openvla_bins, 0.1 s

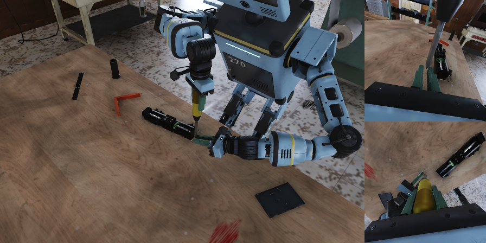R 56 -63 965, 0 73 69, -45 -61 65, 35. L 63 71 1078, -83 -10 54, 49 -60 64, 11. Base. Camera 879, 1 -73 -68

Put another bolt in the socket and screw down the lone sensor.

128 128 128 128 128 128 58 132 130 127 127 129 127 40 128 128 128
